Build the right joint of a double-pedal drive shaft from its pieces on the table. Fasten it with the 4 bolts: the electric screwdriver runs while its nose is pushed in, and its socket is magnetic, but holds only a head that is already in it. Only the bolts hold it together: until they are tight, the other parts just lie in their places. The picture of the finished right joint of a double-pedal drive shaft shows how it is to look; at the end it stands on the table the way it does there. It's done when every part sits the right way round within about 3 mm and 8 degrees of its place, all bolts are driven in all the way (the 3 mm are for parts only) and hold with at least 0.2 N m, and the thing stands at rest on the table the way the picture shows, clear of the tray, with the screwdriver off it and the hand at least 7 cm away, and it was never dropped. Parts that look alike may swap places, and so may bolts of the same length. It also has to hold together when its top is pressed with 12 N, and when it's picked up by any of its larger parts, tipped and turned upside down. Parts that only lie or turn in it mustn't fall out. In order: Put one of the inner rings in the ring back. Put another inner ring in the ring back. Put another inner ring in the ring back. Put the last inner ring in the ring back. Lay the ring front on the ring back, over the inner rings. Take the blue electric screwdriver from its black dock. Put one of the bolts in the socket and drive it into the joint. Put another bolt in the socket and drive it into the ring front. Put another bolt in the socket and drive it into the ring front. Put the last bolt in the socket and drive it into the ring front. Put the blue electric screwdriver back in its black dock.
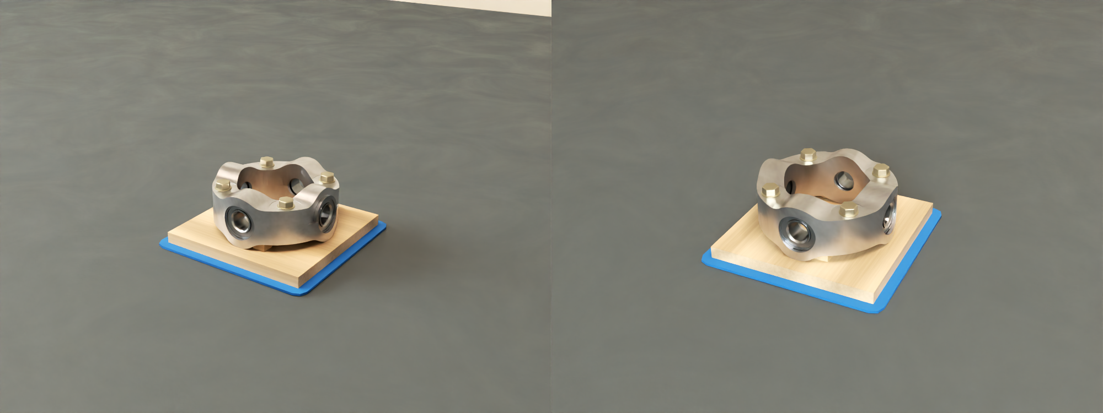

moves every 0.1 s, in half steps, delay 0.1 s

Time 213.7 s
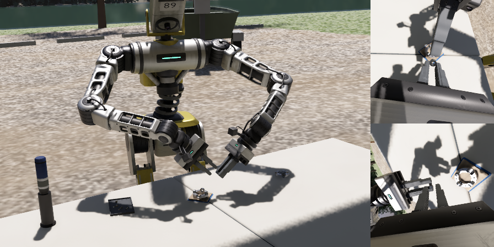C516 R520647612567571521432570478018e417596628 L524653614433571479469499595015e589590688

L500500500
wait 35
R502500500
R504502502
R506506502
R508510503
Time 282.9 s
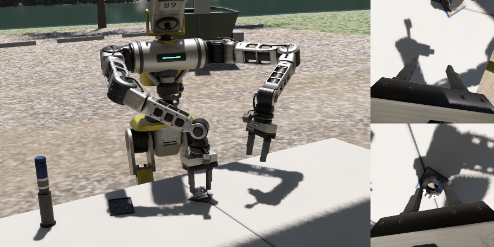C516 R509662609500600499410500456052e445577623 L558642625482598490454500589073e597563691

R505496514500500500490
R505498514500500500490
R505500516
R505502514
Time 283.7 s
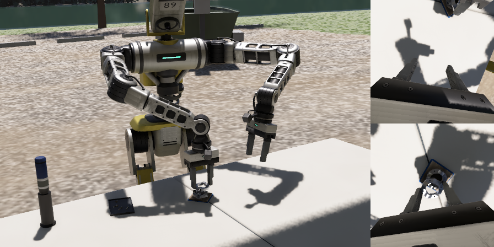C516 R510663613500600499410500456052e446577623 L558642625482598490454500589073e597563691

R500508498
R500508500
R498508500
hold
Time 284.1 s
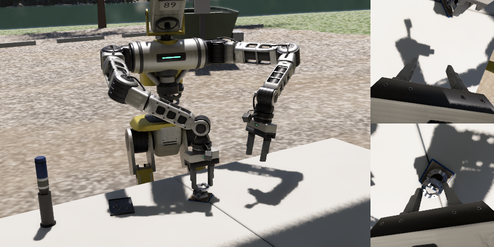C516 R510663613499600499410499456052e446577623 L558642625482598490454500589073e597563691

hold
hold
hold
hold
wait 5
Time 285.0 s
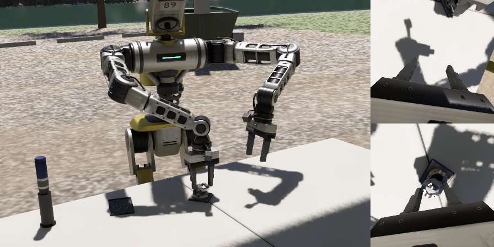C516 R510663613500600499410499455052e446577623 L558642625482598490454500589073e597563691

hold
hold
R498508498
hold
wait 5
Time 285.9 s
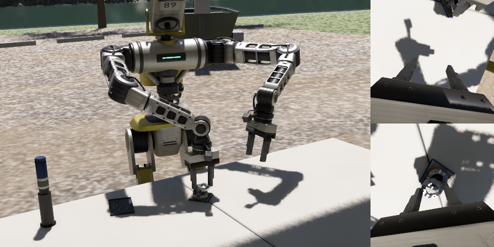C516 R511663613500600499410499456052e446577623 L558642625482598490454500589073e597563691

hold
hold
hold
hold
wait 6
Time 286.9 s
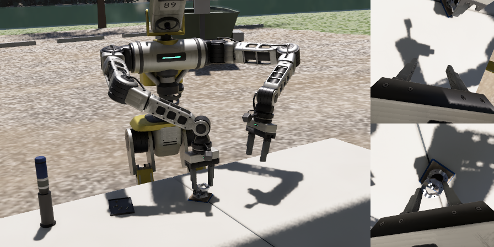C516 R511663613500600499410500456052e446577623 L558642625482598490454500589073e597563691

hold
hold
hold
hold
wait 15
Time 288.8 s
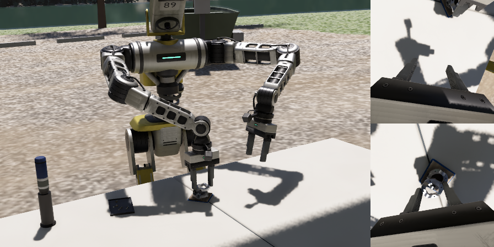C516 R511663613500600499410500456052e446577623 L558642625482598490454500589073e597563691

hold
hold
hold
hold
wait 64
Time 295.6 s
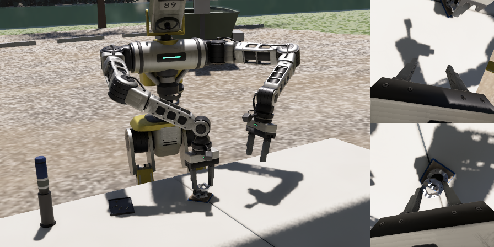C516 R511663614500600500410500456052e446577623 L558642625482598490454500589073e597563691

hold
hold
hold
hold
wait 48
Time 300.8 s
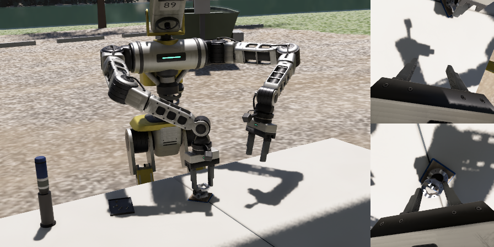C516 R511663614500600500410500455052e446578623 L558642625482598490454500589073e597563691

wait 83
R496504496
R496502496
R496496496
R496492494
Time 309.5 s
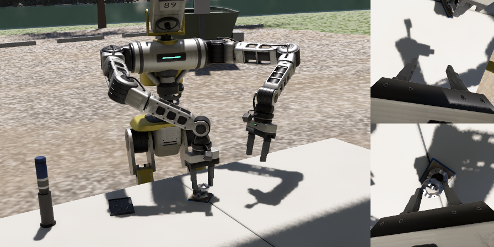C516 R510663613500600500410500455052e446577623 L558642625482598490454500589073e597563691

R498488494
R500486494
R497486490
R495490486
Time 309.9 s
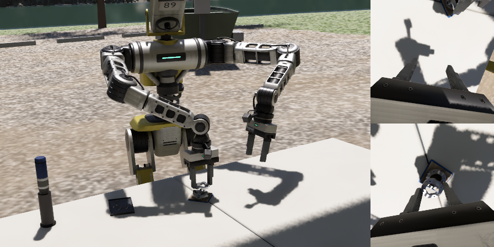C516 R510660612500600500410500456052e445576623 L558642625482598490454500589073e597563691

R495492484
R497492484
R497494488
R498498492
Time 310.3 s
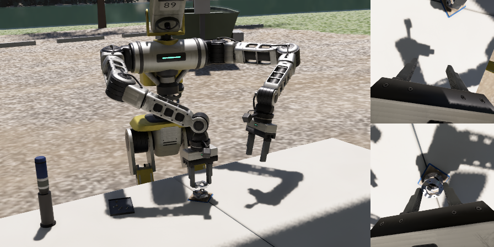C516 R509659609500600499410500456052e444575622 L558642625482598490454500589073e597563691

hold
hold
hold
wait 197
R500506500510502505500
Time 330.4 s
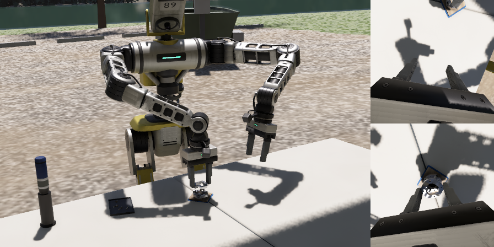C516 R509659608500600499410500456052e444575622 L558642625482598490454500589073e597563691

R498512498521502509500
R498516498523500511500
R498516500521500511500
R500512500512500507500
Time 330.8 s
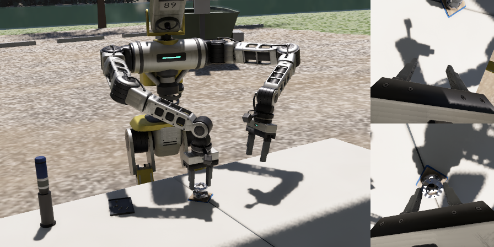C516 R508661608494599513410500456052e451580625 L558642625482598491454500589073e597563691

R500510498
R500506500
R500504500
hold
